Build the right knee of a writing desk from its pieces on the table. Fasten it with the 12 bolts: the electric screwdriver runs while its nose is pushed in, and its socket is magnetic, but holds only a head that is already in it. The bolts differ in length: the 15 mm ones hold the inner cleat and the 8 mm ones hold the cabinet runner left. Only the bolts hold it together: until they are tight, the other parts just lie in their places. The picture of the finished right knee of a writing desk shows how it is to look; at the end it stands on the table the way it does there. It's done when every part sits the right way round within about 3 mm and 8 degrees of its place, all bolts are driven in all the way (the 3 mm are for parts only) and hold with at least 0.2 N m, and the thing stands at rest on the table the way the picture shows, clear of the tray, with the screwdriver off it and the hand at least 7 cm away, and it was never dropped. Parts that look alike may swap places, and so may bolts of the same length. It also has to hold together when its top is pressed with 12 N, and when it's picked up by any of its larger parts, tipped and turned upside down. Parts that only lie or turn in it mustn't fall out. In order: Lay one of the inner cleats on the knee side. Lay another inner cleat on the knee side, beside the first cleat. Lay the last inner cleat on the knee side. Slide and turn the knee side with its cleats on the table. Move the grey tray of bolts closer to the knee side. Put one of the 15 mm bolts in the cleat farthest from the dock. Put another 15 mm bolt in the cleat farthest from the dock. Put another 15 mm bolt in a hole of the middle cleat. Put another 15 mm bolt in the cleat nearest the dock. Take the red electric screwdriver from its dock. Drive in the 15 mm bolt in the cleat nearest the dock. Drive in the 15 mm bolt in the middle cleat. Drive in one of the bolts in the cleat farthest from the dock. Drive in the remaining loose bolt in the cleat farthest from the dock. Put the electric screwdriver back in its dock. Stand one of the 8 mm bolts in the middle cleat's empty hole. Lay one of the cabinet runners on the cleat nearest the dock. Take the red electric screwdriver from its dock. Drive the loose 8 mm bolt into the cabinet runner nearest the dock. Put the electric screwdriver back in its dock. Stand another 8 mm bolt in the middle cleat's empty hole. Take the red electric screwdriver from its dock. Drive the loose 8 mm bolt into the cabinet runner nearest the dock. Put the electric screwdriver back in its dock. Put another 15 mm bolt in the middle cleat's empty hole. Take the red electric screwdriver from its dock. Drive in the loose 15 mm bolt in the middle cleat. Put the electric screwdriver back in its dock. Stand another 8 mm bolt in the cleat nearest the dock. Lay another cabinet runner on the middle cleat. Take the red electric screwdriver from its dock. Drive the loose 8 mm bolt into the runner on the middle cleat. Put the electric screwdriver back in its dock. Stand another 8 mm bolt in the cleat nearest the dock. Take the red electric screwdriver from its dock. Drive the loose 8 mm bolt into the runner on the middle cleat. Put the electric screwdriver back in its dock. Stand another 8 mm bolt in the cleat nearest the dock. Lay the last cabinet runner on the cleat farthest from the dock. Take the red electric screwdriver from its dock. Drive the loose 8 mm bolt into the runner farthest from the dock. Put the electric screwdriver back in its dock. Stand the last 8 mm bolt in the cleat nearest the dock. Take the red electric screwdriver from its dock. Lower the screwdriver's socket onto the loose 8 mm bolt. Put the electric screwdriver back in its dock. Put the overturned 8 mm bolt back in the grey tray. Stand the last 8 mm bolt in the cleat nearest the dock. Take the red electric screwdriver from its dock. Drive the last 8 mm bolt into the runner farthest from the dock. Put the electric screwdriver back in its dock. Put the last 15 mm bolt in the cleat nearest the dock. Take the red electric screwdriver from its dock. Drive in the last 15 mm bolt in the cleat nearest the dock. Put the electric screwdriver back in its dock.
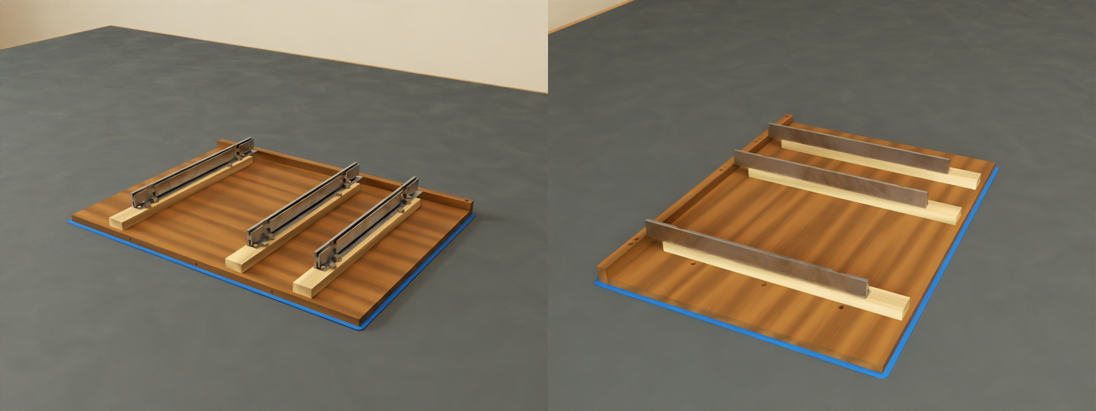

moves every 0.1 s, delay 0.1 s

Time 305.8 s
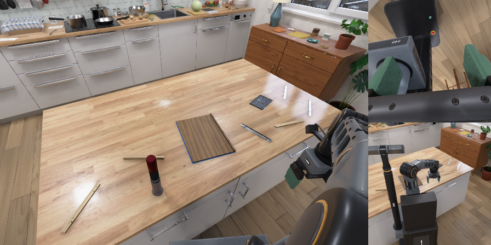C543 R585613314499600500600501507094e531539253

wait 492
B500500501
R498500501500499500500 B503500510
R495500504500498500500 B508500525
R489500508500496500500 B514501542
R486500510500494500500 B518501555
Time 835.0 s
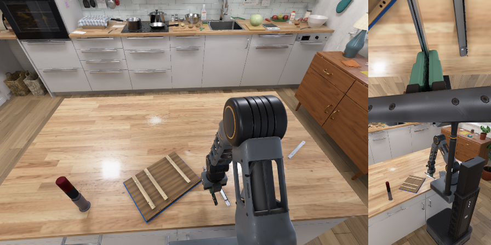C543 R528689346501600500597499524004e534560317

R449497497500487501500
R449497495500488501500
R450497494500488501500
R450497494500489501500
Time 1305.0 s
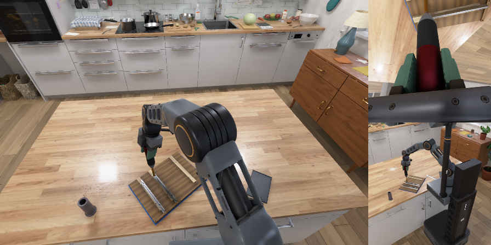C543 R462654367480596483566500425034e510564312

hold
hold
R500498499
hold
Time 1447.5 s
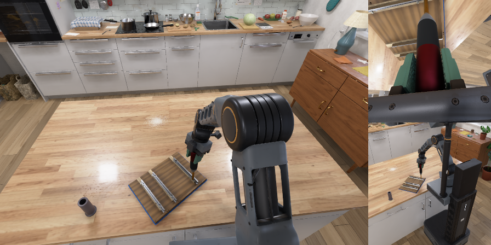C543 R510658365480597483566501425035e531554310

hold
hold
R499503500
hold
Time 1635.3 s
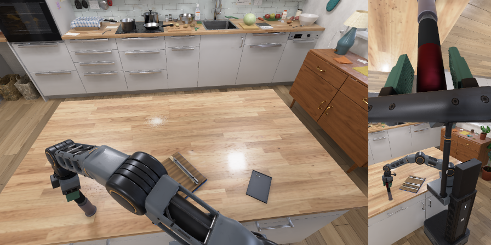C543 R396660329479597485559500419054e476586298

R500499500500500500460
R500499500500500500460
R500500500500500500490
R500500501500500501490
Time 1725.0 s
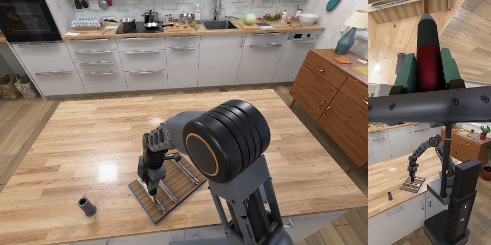C543 R468656335480597483566500425034e515549295

R500501500
hold
R499502500
hold
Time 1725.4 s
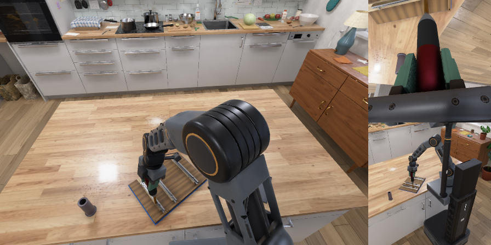C543 R467656335480597483566500425034e515550295

hold
hold
hold
hold
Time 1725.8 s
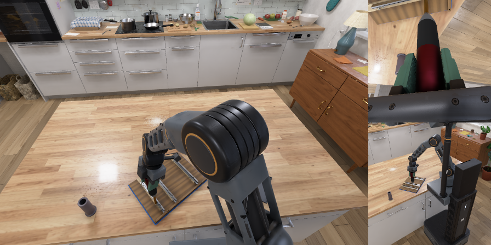C543 R467656335481597483566500424034e514550295

hold
hold
hold
hold
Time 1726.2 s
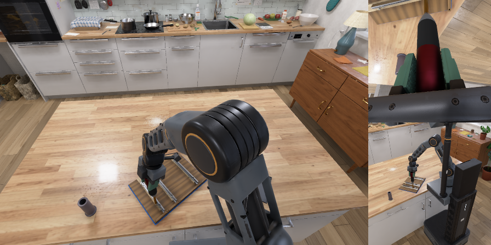C543 R467656335481597483566500424034e514550295

hold
hold
R499500499
hold
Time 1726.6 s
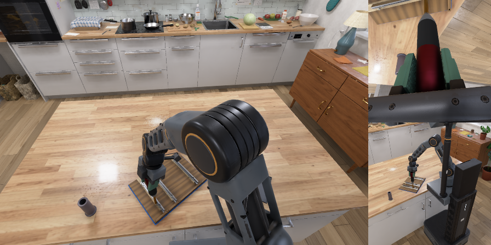C543 R467656335481597483566500424034e514550295

R500500499
R501500500
R501500501
hold
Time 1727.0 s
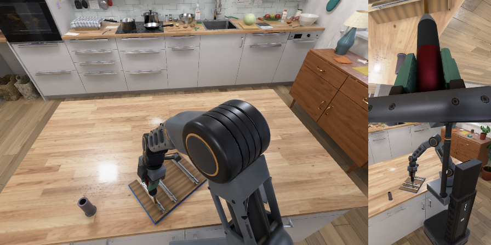C543 R468656335480597483566501425034e515549295

R499500501
R499500501
R498500501
R498501500
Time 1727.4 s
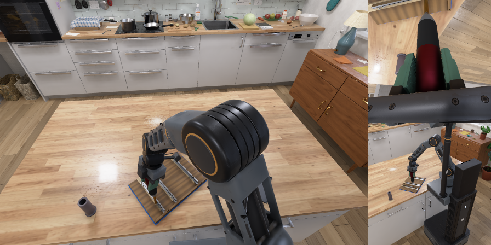C543 R467656335481597483566500425034e515550295

hold
R499501499
hold
R500501501
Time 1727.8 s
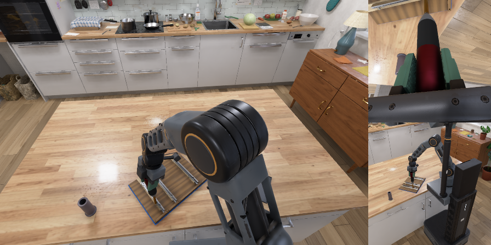C543 R467656335481597483566500425034e514550295

hold
hold
hold
R500501500
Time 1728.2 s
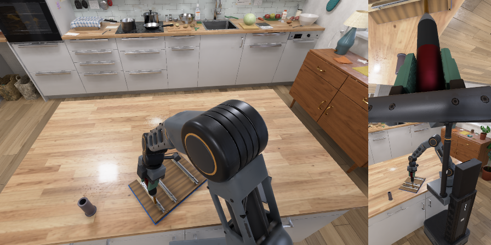C543 R467656335481597483566500425034e514550296

hold
hold
hold
hold
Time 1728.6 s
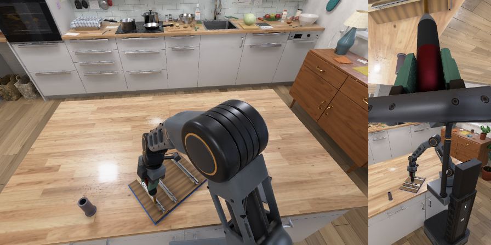C543 R467656335481597483566500425034e514550296

hold
R500499501
R501495501
R501492501500499501500
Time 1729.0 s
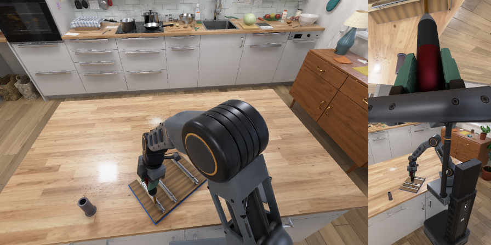C543 R467656335480597483566500425034e514550295

R501492500500495501500
R500495500500491500500
R501497501500488500500
R502497502500486500500
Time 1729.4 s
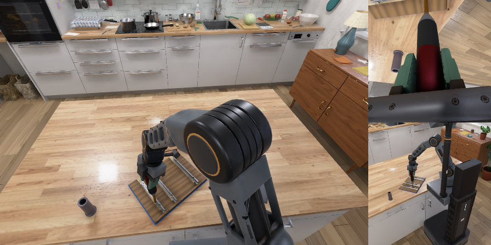C543 R467654335482596481573500431034e515549295

R502497502500485500500
R501497503500485500500
R502497503500486500500
R502498502500488500500
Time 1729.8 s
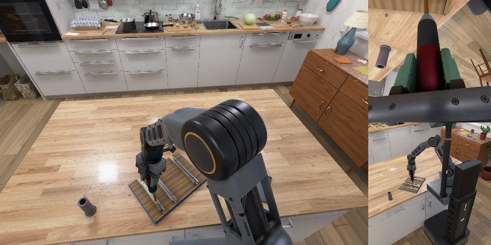C543 R468653336486596477586500449034e514550296

R502498501500491500500
R501499501500495500500
hold
hold
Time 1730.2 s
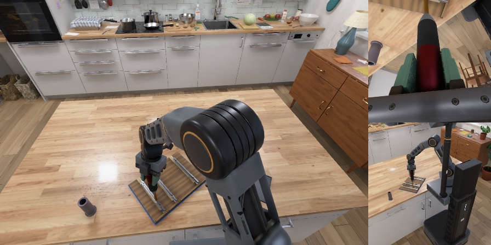C543 R469653337489596476591501459034e514551297

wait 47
R500499499
R499500497
R499501496
R498502497500499500500
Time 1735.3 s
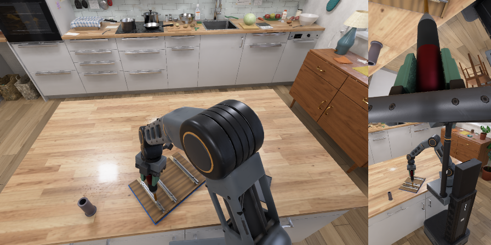C543 R468653337489596476591501459034e514551297

R499503498
R499503499
R500502499
hold
